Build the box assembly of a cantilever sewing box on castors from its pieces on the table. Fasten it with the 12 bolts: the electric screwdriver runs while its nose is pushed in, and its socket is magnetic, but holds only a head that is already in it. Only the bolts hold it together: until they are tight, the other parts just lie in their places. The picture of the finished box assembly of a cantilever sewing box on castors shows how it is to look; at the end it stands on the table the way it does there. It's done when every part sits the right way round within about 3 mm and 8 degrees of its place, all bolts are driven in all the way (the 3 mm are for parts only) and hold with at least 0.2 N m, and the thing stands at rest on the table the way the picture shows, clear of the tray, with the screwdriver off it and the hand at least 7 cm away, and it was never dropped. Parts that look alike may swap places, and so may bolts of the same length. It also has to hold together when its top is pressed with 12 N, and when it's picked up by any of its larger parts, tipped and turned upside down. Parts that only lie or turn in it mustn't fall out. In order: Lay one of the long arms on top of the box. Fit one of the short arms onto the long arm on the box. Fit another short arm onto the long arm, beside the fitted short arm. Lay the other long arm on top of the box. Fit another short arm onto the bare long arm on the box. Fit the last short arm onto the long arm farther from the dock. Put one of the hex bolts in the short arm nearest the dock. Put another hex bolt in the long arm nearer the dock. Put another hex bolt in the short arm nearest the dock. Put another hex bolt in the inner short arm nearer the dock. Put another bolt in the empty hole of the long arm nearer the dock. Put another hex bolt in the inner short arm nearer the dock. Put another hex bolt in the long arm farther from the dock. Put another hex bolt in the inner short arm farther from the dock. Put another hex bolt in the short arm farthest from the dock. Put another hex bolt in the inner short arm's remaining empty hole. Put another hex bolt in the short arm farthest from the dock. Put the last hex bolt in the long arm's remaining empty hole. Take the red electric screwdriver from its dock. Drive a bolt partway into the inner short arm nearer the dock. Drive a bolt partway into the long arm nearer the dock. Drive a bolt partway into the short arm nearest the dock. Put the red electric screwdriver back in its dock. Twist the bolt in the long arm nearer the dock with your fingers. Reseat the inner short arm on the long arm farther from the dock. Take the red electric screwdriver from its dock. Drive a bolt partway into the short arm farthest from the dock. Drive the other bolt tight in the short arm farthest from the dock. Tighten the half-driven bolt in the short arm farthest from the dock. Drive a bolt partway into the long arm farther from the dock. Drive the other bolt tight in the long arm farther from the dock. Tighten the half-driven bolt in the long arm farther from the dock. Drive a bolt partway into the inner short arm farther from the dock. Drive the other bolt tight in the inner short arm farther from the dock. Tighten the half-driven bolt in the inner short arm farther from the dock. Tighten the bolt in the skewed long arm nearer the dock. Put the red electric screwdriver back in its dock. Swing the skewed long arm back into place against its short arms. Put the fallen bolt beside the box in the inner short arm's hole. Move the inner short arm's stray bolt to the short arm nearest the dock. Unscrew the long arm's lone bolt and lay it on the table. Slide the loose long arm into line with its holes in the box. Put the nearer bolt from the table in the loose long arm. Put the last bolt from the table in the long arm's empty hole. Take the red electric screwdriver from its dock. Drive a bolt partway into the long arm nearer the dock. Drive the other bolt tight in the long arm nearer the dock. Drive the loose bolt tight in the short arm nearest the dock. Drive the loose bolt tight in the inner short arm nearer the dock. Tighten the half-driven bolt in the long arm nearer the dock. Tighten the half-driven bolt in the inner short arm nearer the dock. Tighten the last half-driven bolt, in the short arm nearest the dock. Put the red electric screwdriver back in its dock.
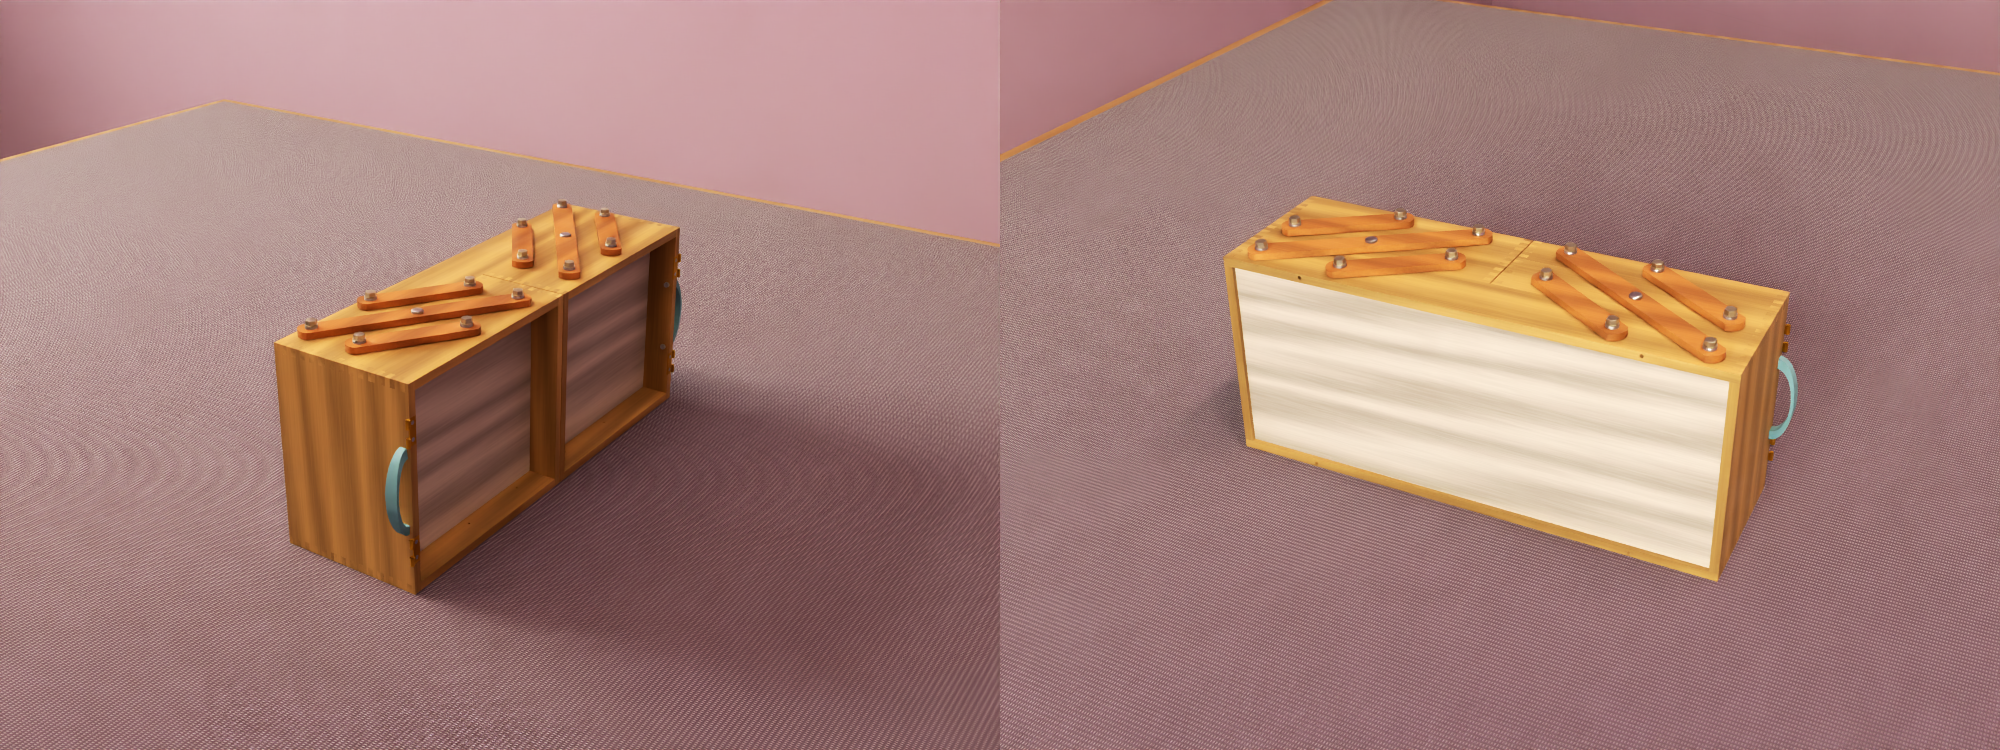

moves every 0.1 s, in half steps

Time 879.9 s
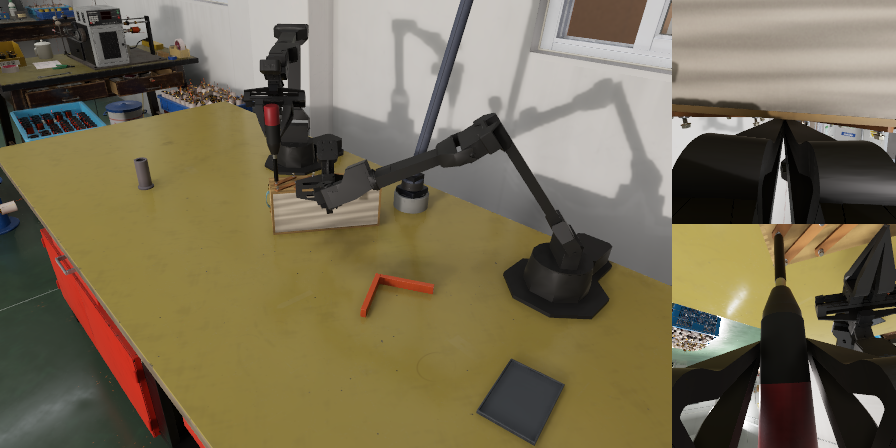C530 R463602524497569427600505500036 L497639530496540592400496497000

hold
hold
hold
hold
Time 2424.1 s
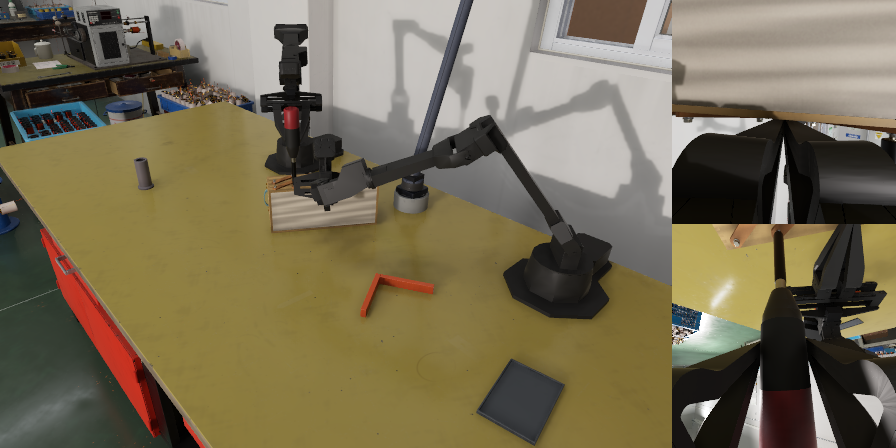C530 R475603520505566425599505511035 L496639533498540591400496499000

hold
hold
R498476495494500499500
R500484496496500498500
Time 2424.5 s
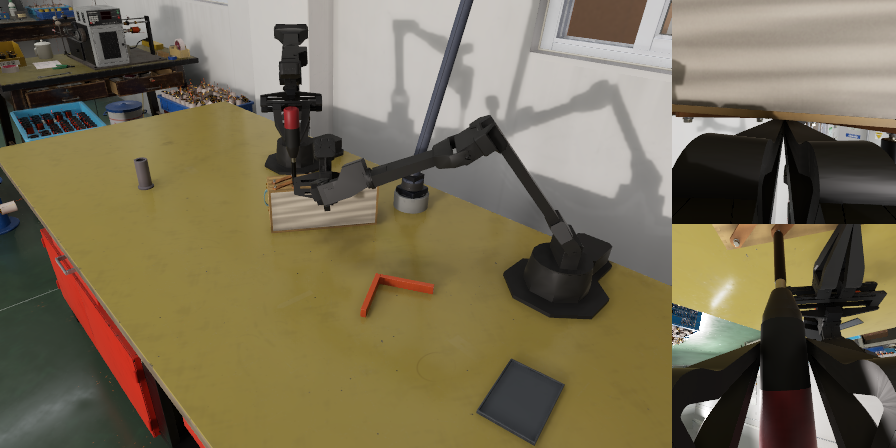C530 R475603520505566425599505511035 L496639533498540591400496499000

R500490496498500499500
R500494496500500500500
R502502496503500499500
R501510498504500500500
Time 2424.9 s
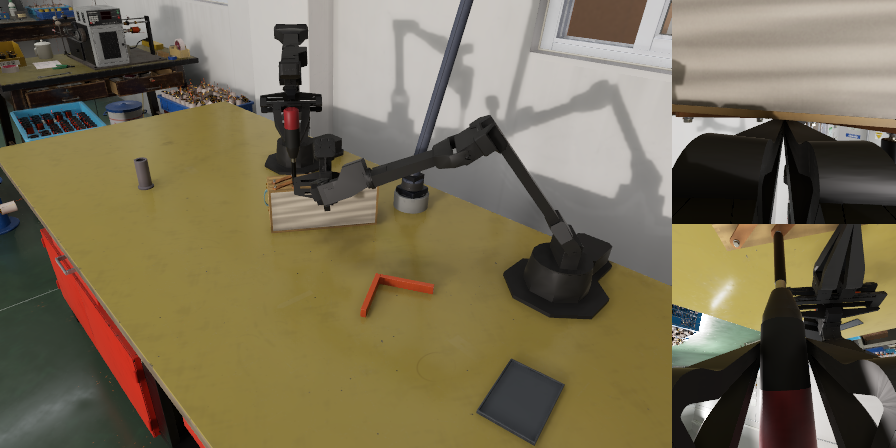C530 R475604520505567426599505511035 L496639533498540591400496499000

R501512498504500500500
R503512499504500500500
R502512501
R501514503504500500500
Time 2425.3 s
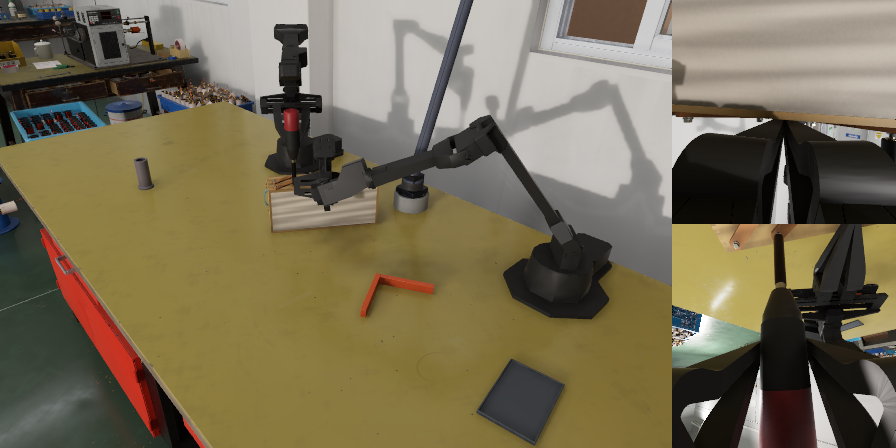C530 R475604519505567426599505511035 L496639533498540591400496499000

hold
hold
hold
hold
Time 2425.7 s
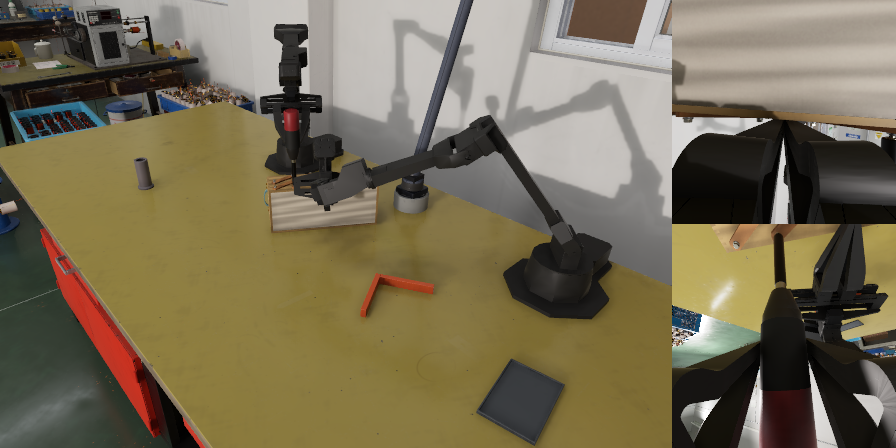C530 R475605519505567426599505511035 L496639533498540591400496499000

R501514503
hold
hold
R501514503
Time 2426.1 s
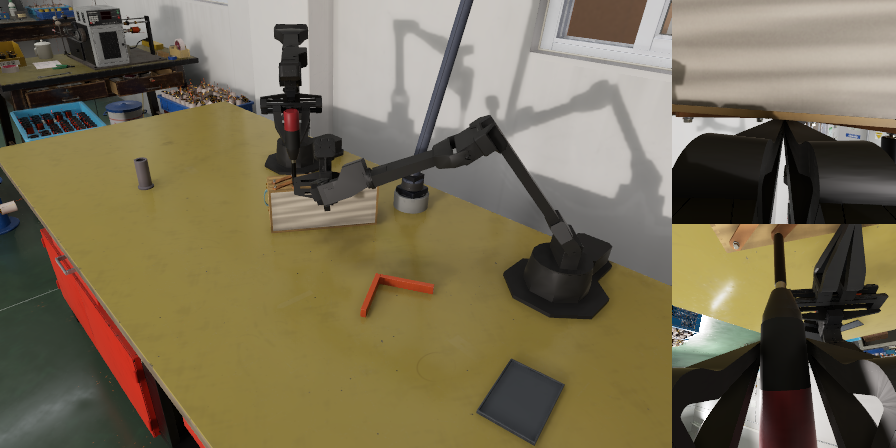C530 R475605519505568426599505511035 L496639533498540591400496499000

hold
hold
R501514503
R501514503504500500500
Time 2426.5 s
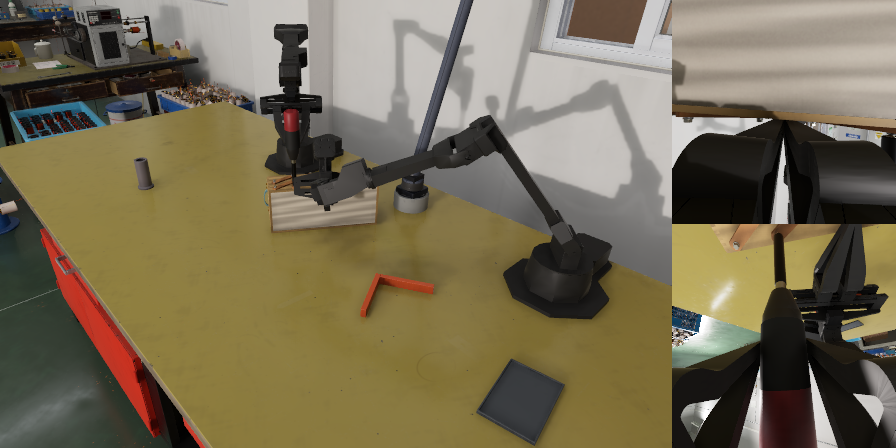C530 R475605519505568426599505511035 L496639533498540591400496499000

R501516503
hold
hold
R501516503
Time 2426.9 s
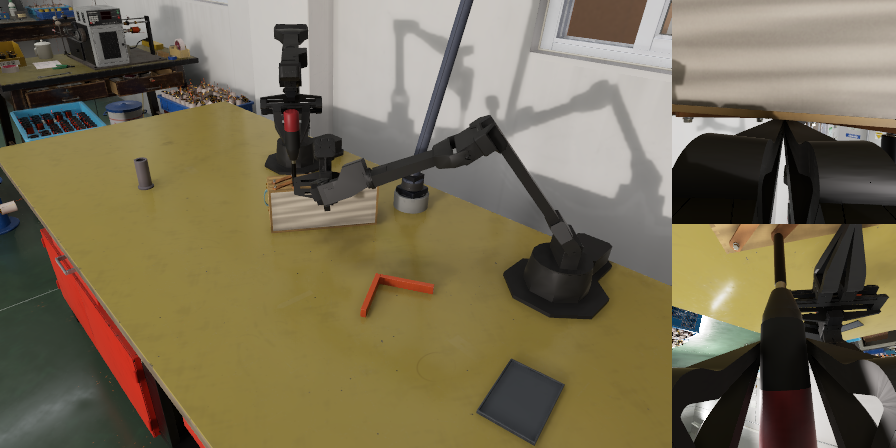C530 R475605519505568427599505511035 L496639533498540591400496499000

hold
hold
hold
hold
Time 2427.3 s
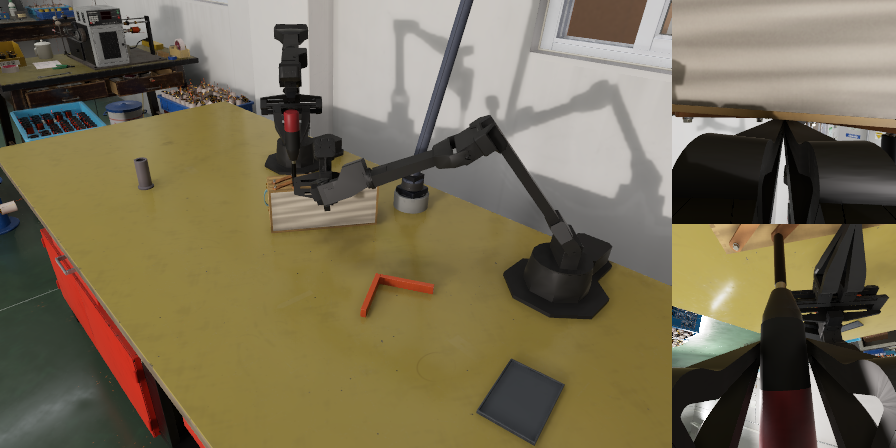C530 R475605519505568427599505511036 L496639533498540591400496499000

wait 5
R499516502
hold
hold
hold
R499514502506500501500
hold
R499514502
hold
hold
hold
hold
R499504502503500499500
R502474496494500499500
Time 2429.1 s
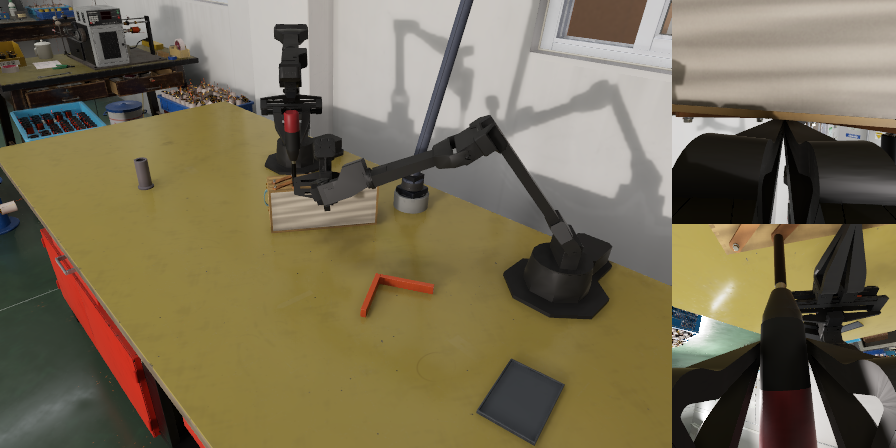C530 R475605519505568427599505511036 L496639533498540591400496499000

R502446495486500498500
R502436495483500499500
R502434495
R502428496
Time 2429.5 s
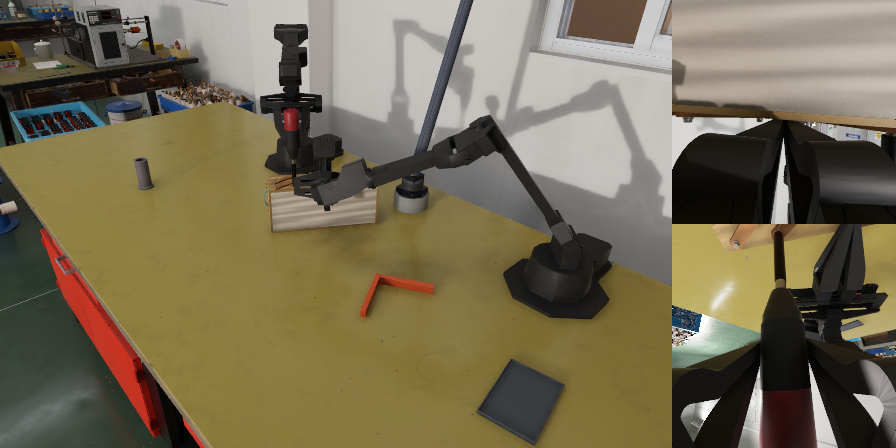C530 R475604519505568427599505511036 L496639533498540591400496499000

R502422496
R501422498486500498500
R500430500
R500436500487500499500
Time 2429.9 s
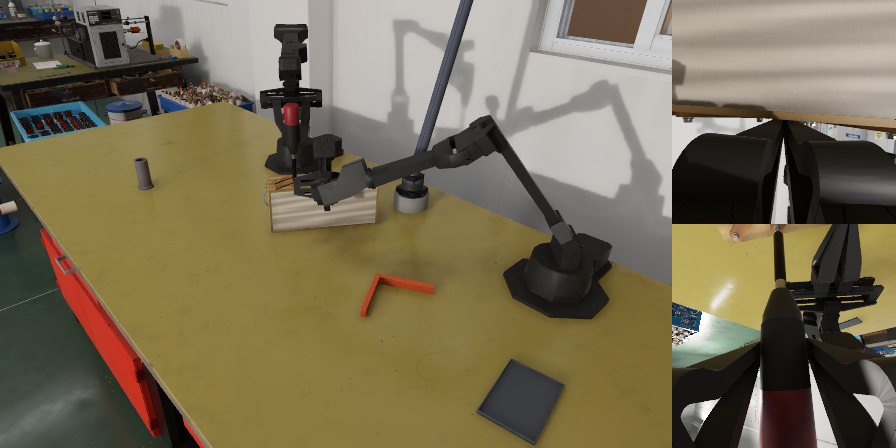C530 R475601519505568426599505511036 L496639533498540591400496499000

R498438499
hold
hold
hold
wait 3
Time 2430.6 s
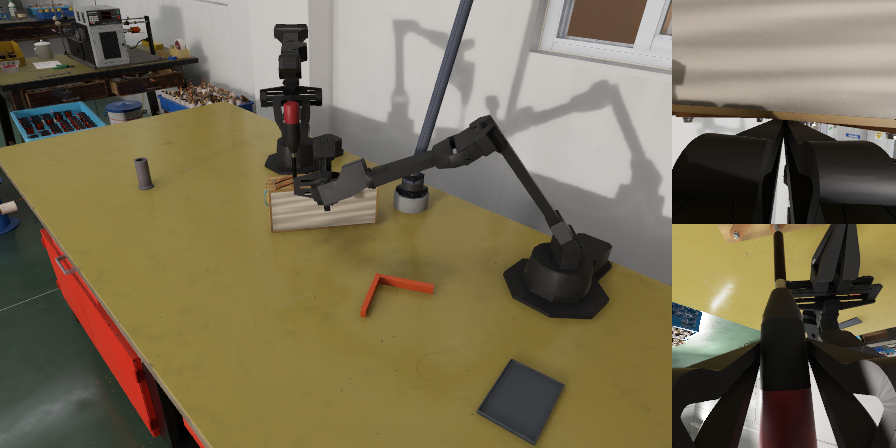C530 R475600519505568427599505511036 L496639533498540591400496499000

hold
hold
hold
hold
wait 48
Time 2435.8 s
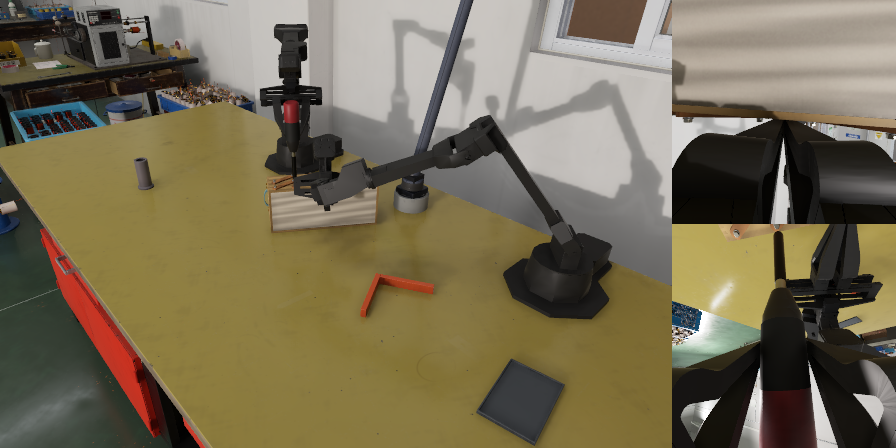C530 R475600519505567426599505511036 L496639533498540591400496499000

hold
hold
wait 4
R493452501487502499500
R486456507487504499500
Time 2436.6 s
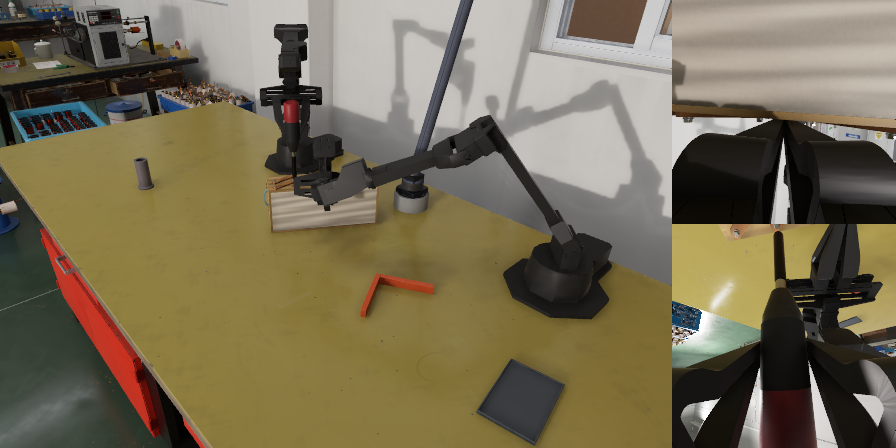C530 R475600519505567426599505511036 L496639533498540591400496499000

R472454514487508499500
R455456522489512500500
R438458527489516500500
R430462530488518501500
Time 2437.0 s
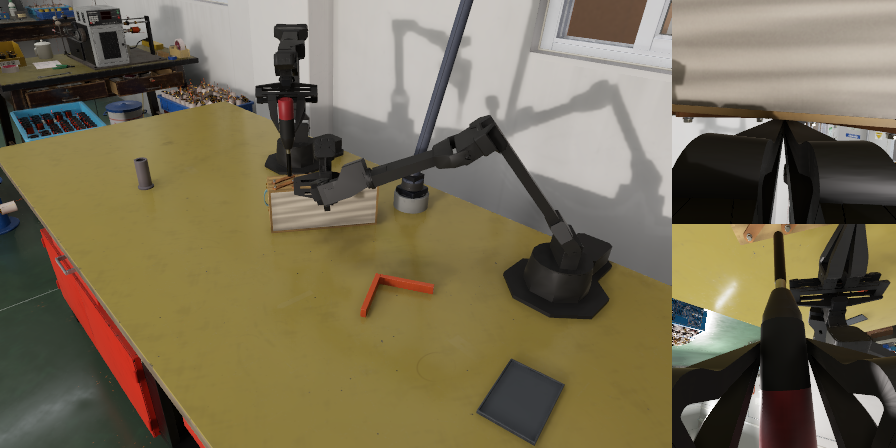C530 R471598521502567426600505507036 L496639533498540591400496499000

R433464527487518501500
R446468524487516501500
R465472515
R478474510
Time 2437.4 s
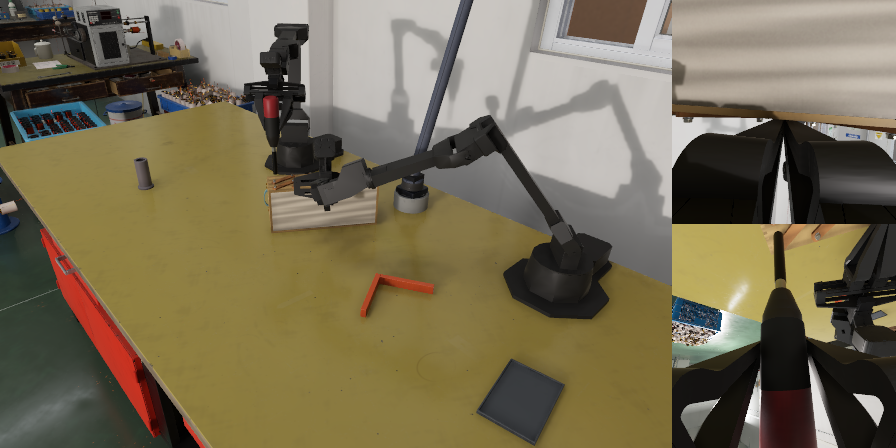C530 R462599525495566425600506499036 L496639533498540591400496499000

R489474506
hold
R495468502
hold
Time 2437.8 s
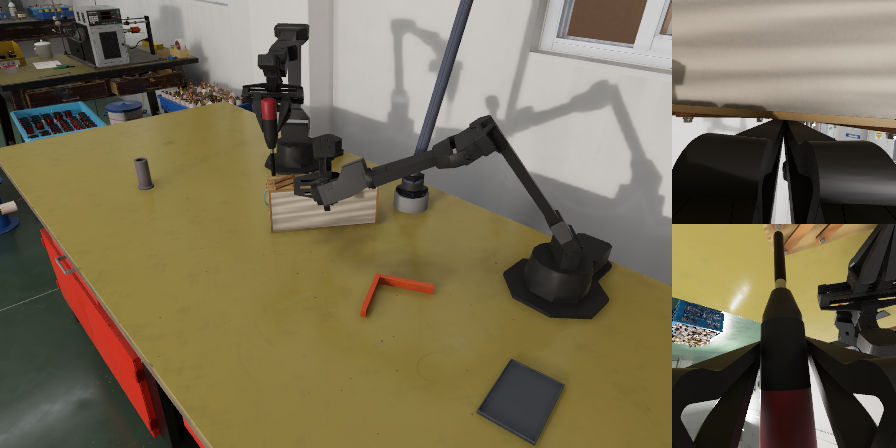C530 R461600525495566425600505498036 L496639533498540591400496499000

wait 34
R499466502
R505468504489498500500
R506470505
R507472503
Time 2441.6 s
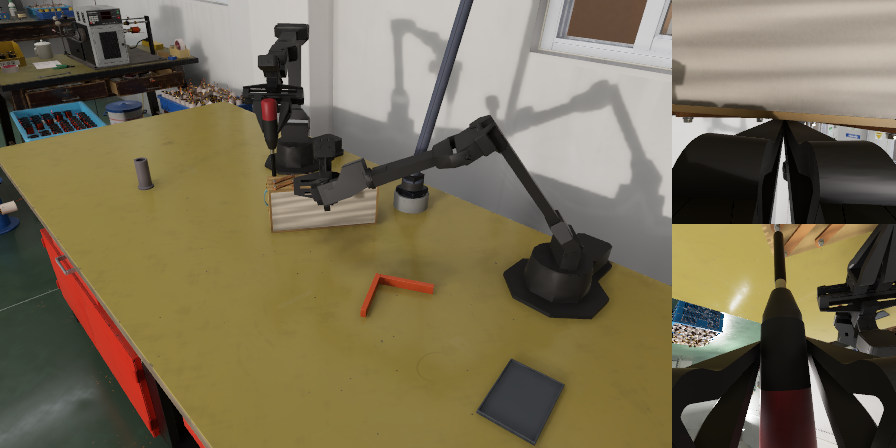C530 R461601526495566425600505498036 L496639533498540591400496499000

R505472502
R506474501
R505474502
R504474502
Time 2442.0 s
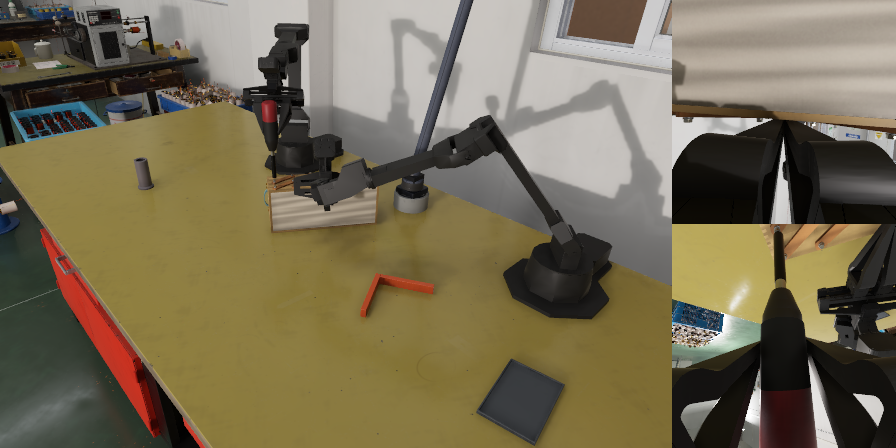C530 R461602526495566425600505498036 L496639533498540591400496499000

R504472502
R504472500
hold
R504472500
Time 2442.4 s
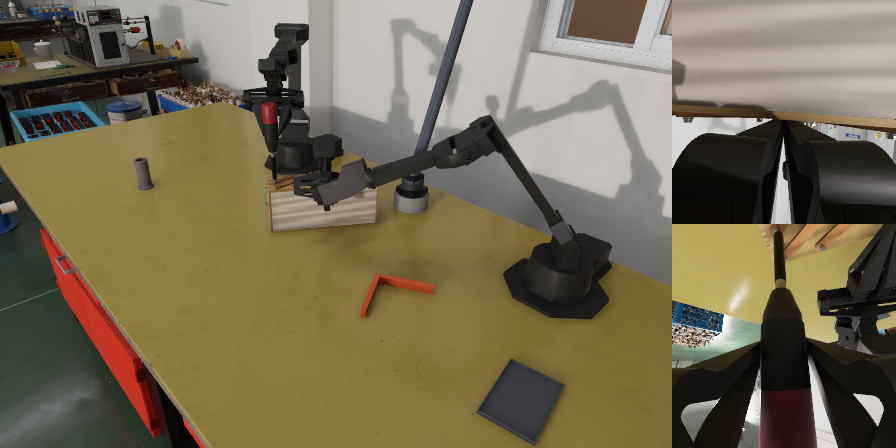C530 R461603526495566425600505498036 L496639533498540591400496499000

R504472502
R504472502
hold
hold
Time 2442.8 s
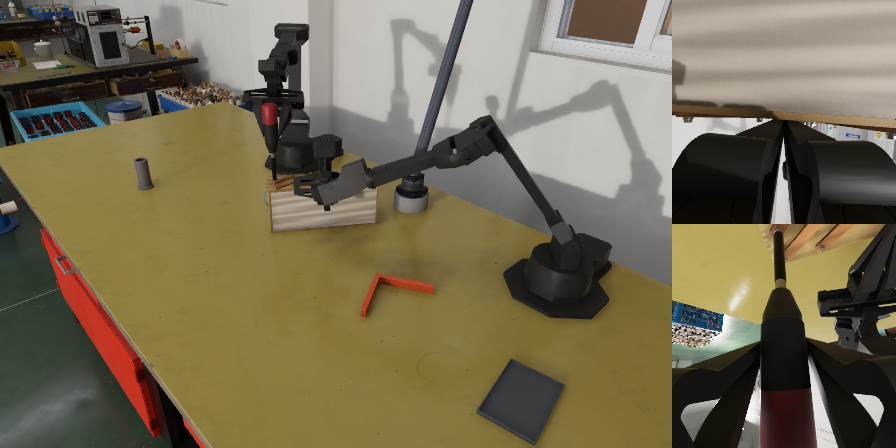C530 R461603526495565425600505498036 L496639533498540591400496499000

hold
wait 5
R502472501491500500500
R496480498494500499500
R493484497496502500500
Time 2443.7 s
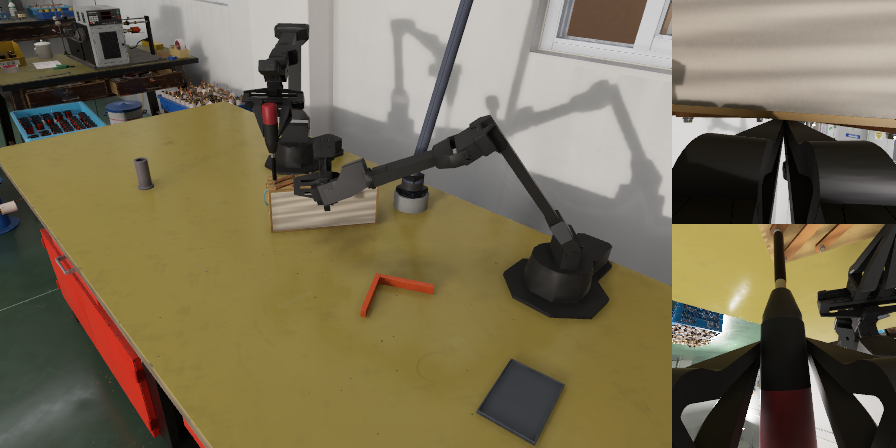C530 R462603526496565424600505498036 L496639533498540591400496499000

hold
R491484496
R492480492
R495478491494502499500
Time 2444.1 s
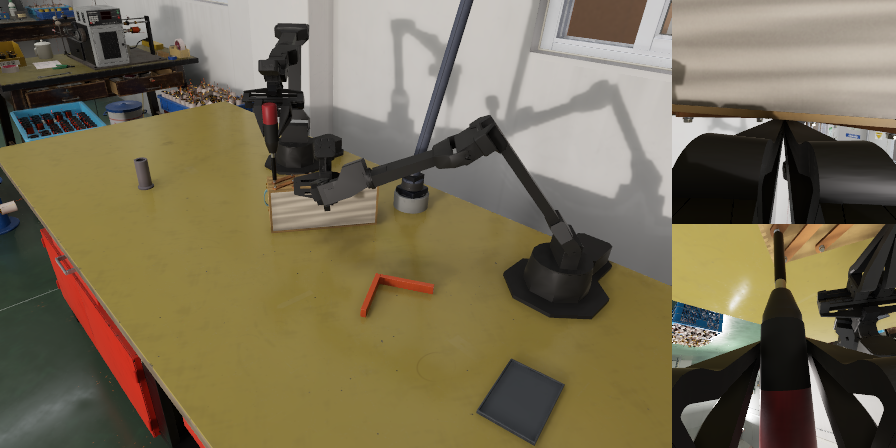C530 R461603526495565425600505498036 L496639533498540591400496499000

R498478490494500499500
R503478493
R504480495
R504482500
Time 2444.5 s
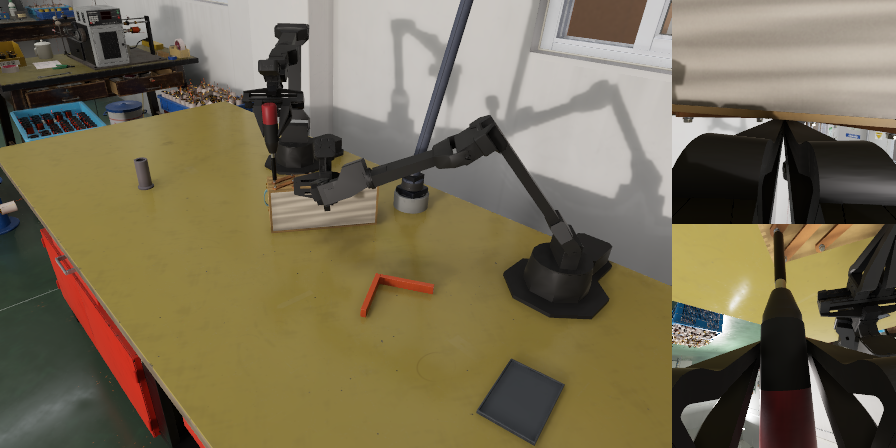C530 R461603526495565425600504498036 L496639533498540591400496499000

R502482501
R498482504
R496482505496500500500
R494480504496502500500
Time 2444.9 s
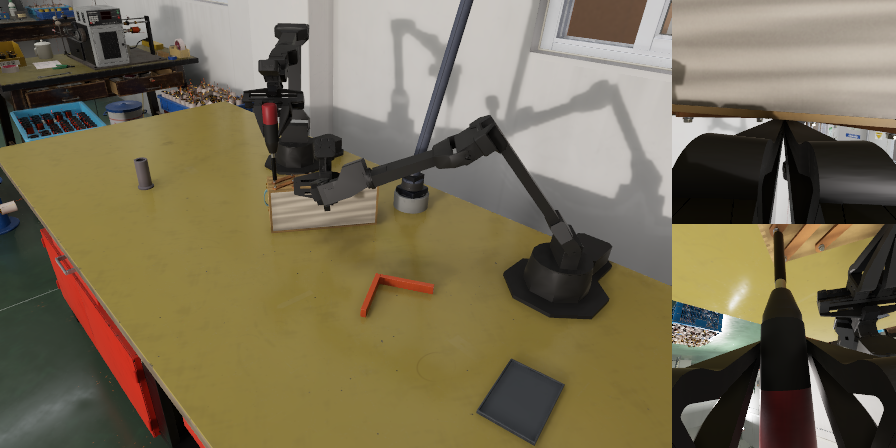C530 R462603526496565424600504498036 L496639533498540591400496499000

R492478499
R494476495
R499476493493500501500
R503476493
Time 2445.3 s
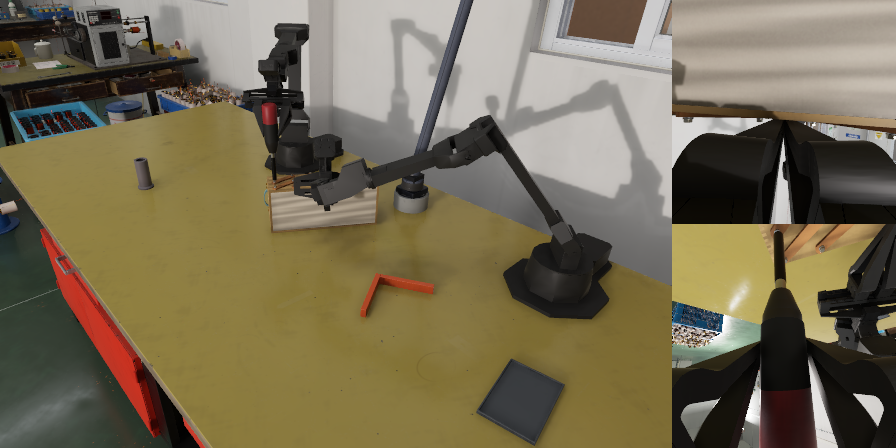C530 R461603526495566425600505498036 L496639533498540591400496499000

R503480497494500499500
R504480500
R499480502494500499500
R497480503
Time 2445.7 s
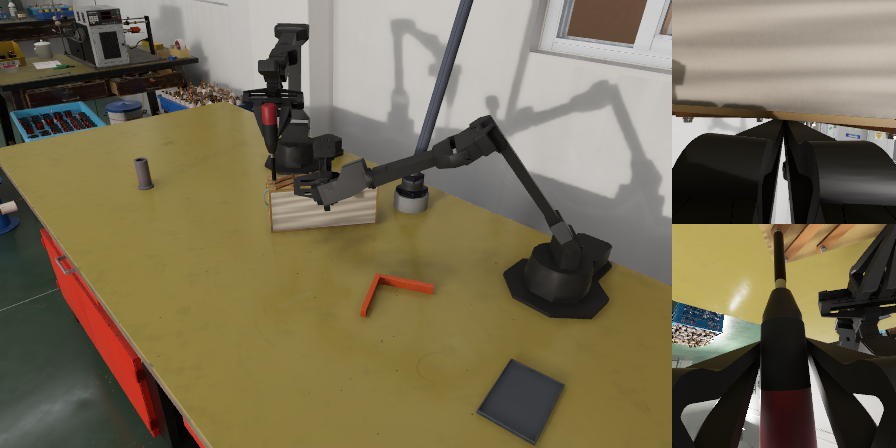C530 R461603526495566425600505498036 L496639533498540591400496499000

R495480502494502499500
hold
hold
hold
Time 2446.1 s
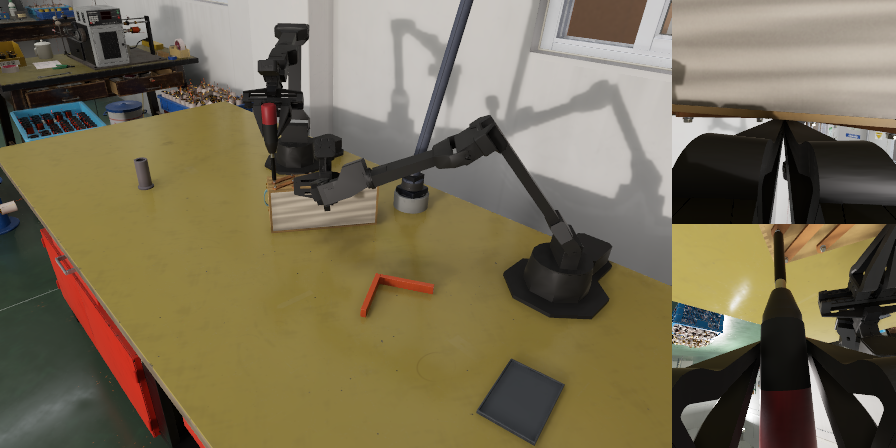C530 R461603526495566425600504497036 L496639533498540591400496499000

hold
hold
hold
hold
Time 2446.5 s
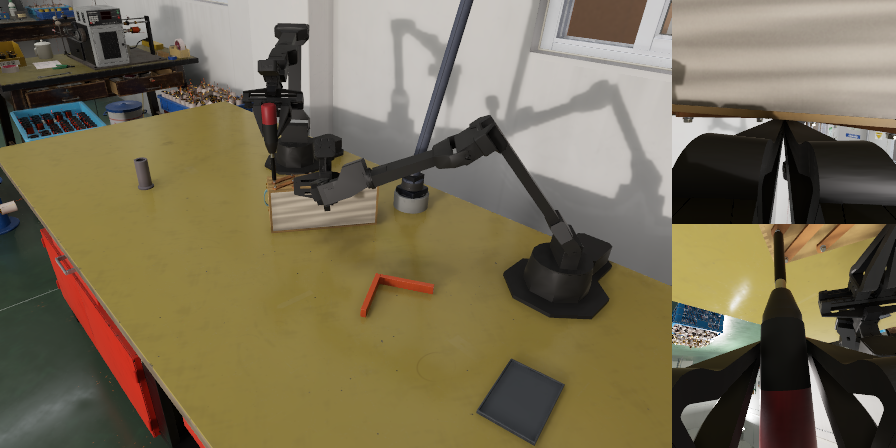C530 R461603526495566425600504497036 L496639533498540591400496499000

hold
hold
R497482501
R498486499496500500500
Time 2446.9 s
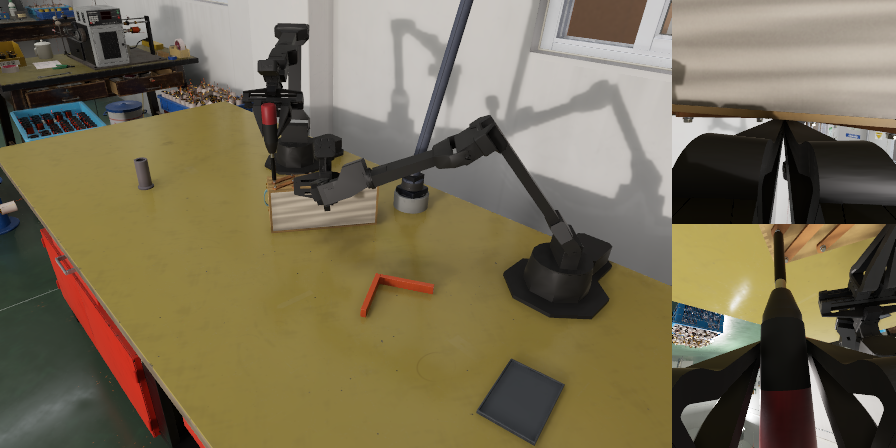C530 R461603526495566425600504497036 L496639533498540591400496499000

R501492498498500499500
R500498496500500500500
R500504496503500499500
R502514496507500499500
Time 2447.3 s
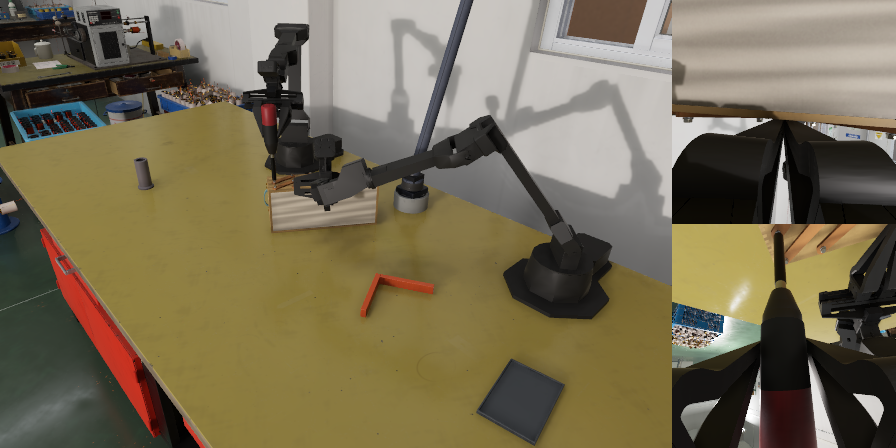C530 R461604526495566425600504497036 L496639533498540591400496499000

R501514498
R501514498
R502512501504500500500
R501514503
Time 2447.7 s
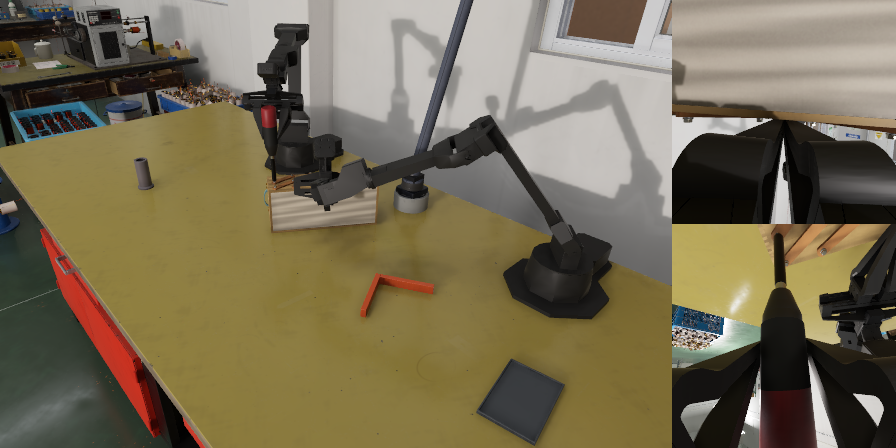C530 R461605526495567426600504497036 L496639533498540591400496499000

R501514503
R501516503
hold
hold
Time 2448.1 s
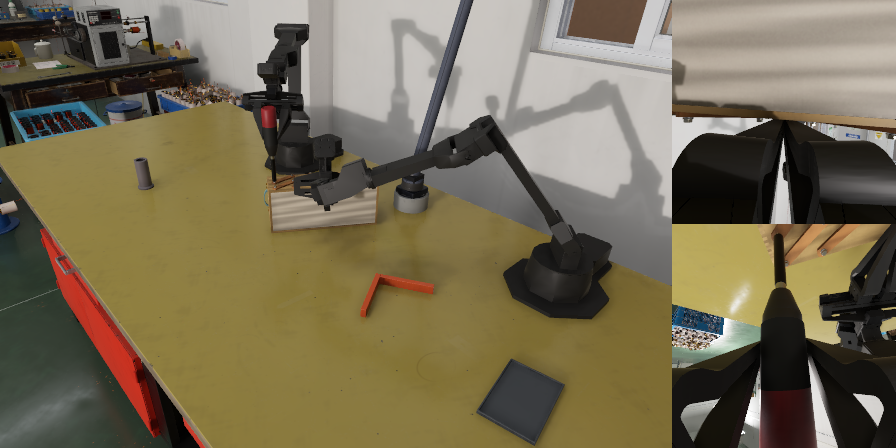C530 R461605526495567426600504497036 L496639533498540591400496499000

R502516501
R502516501507500499500
hold
hold
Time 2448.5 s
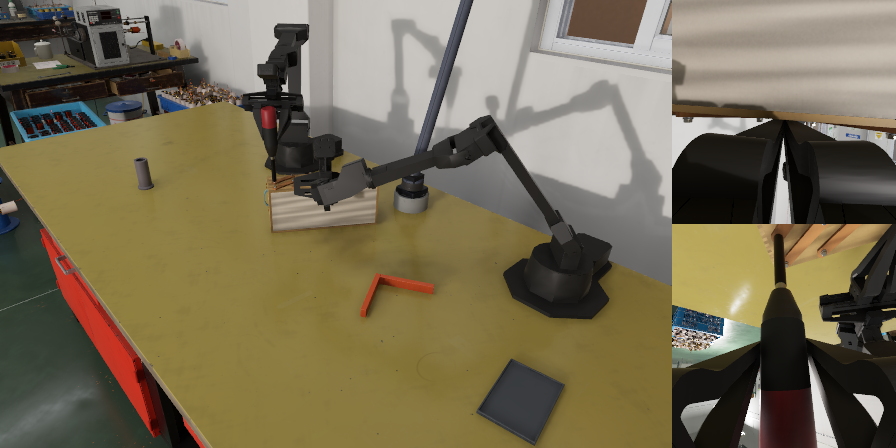C530 R461605525495567426600504497036 L496639533498540591400496499000

hold
R501514503504500500500
hold
R503514503
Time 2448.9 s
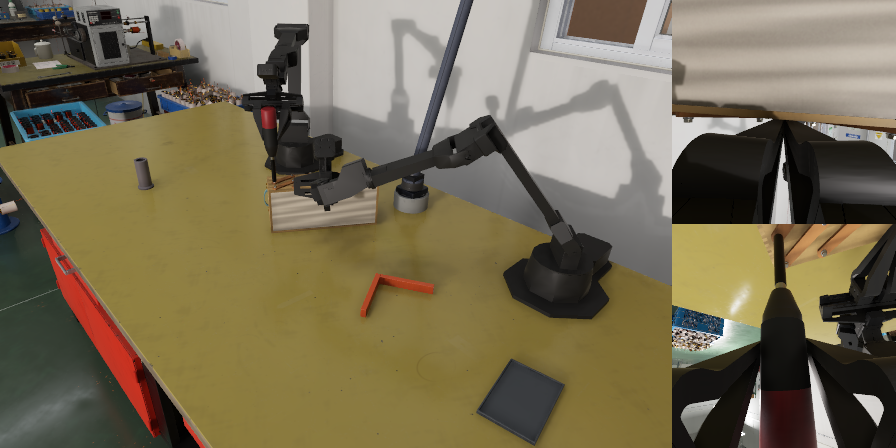C530 R461605525495567426600504497036 L496639533498540591400496499000

hold
hold
hold
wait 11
R501510503503500499500
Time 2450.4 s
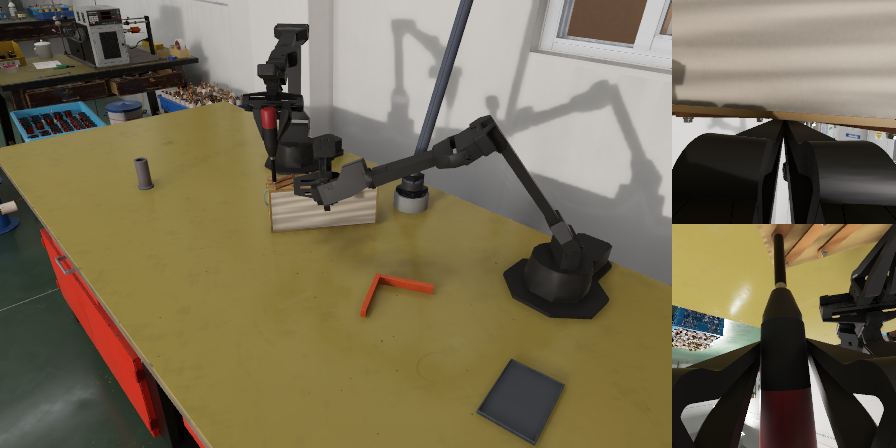C530 R461605525495567426600504497036 L496639533498540591400496499000

R501482498496500500500
R501454494487500501500
R499442493485500500500
R500438491
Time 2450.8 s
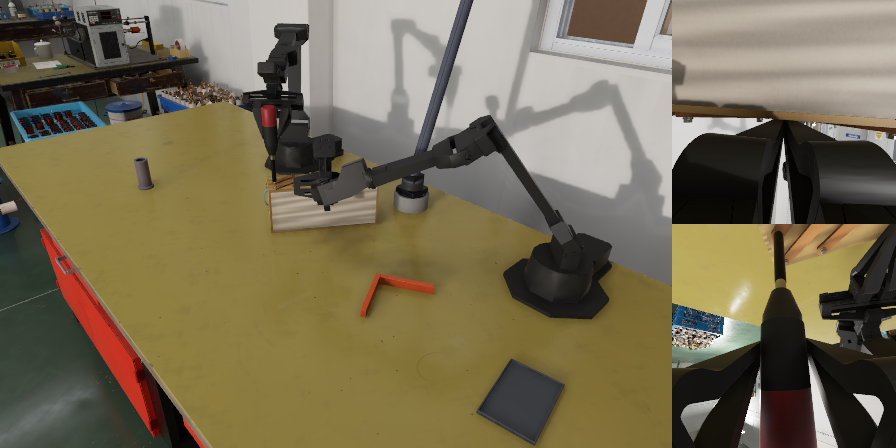C530 R461604526495567426600504497036 L496639533498540591400496499000

R499434493
R499432493
R499436497
R499438497488500501500
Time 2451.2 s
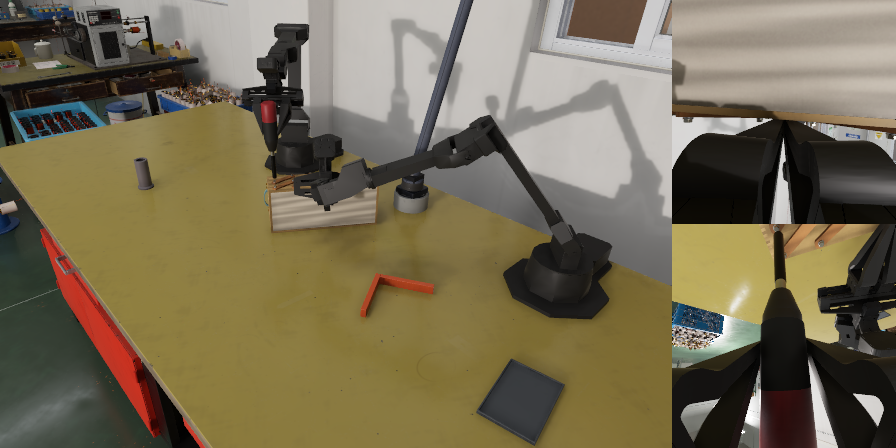C530 R461601525495567426600504497036 L496639533498540591400496499000

R498438499
R497440497
hold
hold
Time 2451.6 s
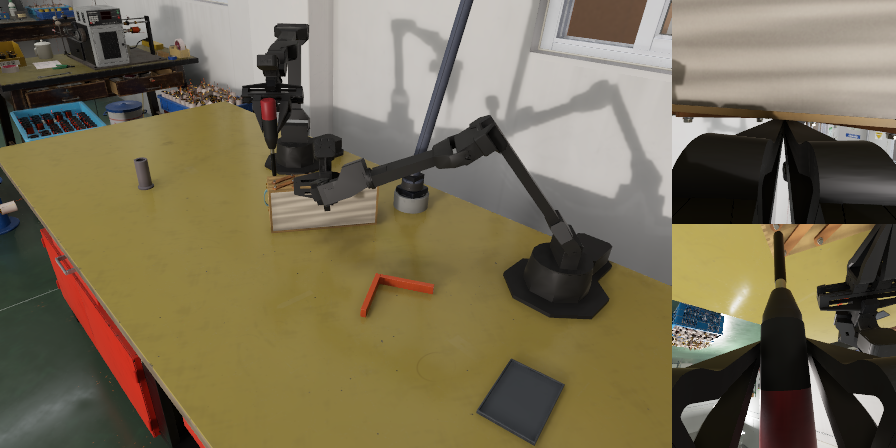C530 R461600525495567426600504497036 L496639533498540591400496499000

hold
hold
hold
hold
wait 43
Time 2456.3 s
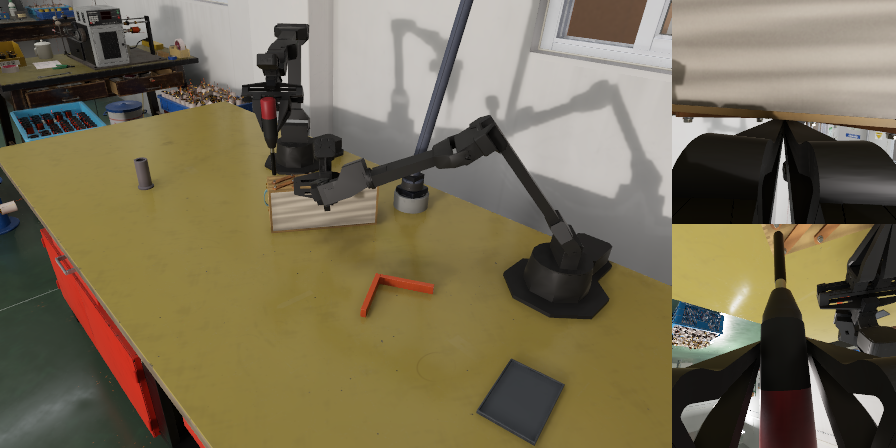C530 R461599525495567426600504497036 L496639533498540591400496499000

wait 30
R498456499
hold
hold
hold
hold
hold
hold
hold
hold
hold
hold
hold
hold
hold
hold
hold
hold
hold
hold
hold
hold
hold
hold
hold
hold
R498454499 L503508499
R496446498487502501500 L503498503499502502500
R493438501 L503484508500502504500
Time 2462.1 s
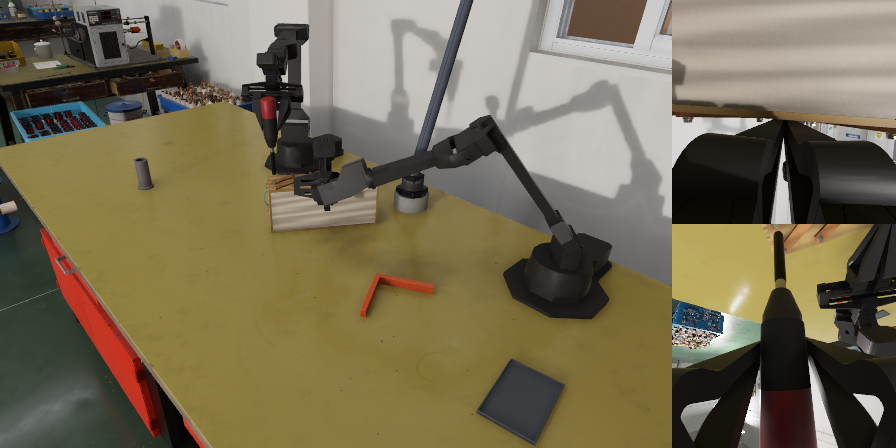C530 R461599525495567426600504497036 L496639533498540591400496499000

R482430505487506501500 L501464507501502507500
R467430514487512501500 L498446504503500508500
R445434526489520500500 L497430501502500510500
R425444536489528500500 L498416495500498509500
